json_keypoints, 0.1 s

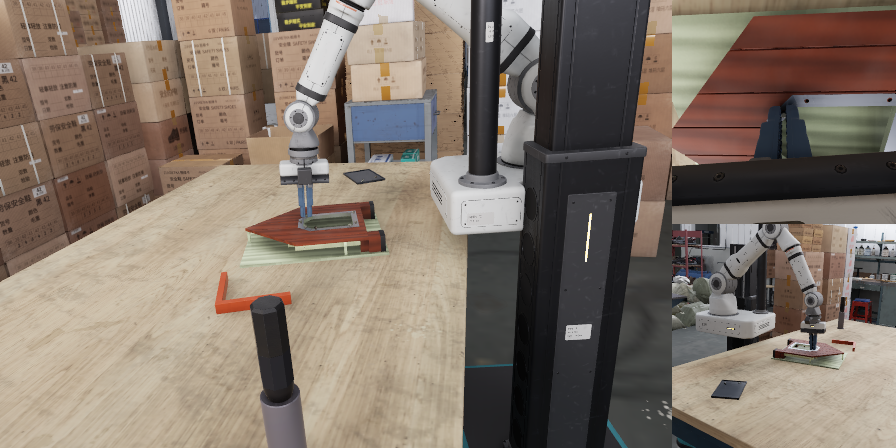R 99 517 58, 0 6 -100, 11 -99 -6, 5. Base. Camera -1004 390 427, 94 5 -34, 2 -100 -8
{"arm": {"points": [99.8, 510.4, 178.0, 97.9, 529.2, 58.8, 100.7, 504.8, 57.5]}, "base": [0.0, 0.0, 0.000]}

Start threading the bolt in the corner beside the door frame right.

{"arm": {"points": [95.8, 511.7, 176.2, 101.2, 528.2, 57.1, 94.4, 509.4, 55.9]}, "base": [-0.1, 0.0, 0.000]}
